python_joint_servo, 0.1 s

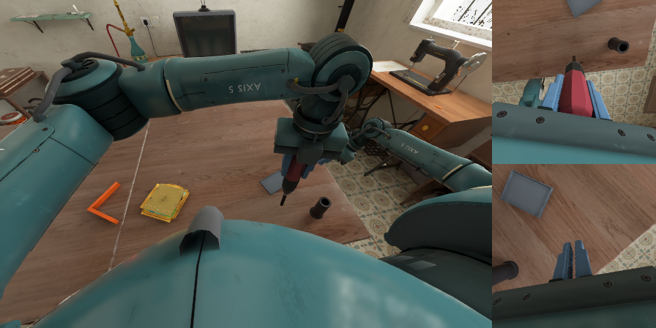R joints 24 65 -33 84 -88 66 -59, 467 -399 93, 23 41 -88, 87 -50 0, 6. L joints 95 -15 -82 88 -86 97 83, 296 -163 308, 0 0 -100, -34 -94 0, 33. Torso joints 436. Base. Camera 104 -15 598, 62 -12 -77, -20 -98 0
right.servo_j([0.418, 1.132, -0.572, 1.462, -1.538, 1.149, -1.036])
right.gripper.move(0.006)
left.servo_j([1.654, -0.256, -1.430, 1.536, -1.496, 1.694, 1.453])
left.gripper.move(0.033)
torso.move(0.436)
base.move(0.000, 0.000, 0.000)

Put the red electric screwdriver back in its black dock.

right.servo_j([0.417, 1.132, -0.572, 1.463, -1.538, 1.148, -1.036])
right.gripper.move(0.008)
left.servo_j([1.656, -0.256, -1.427, 1.536, -1.494, 1.696, 1.453])
left.gripper.move(0.000)
base.move(0.000, -0.034, 0.002)
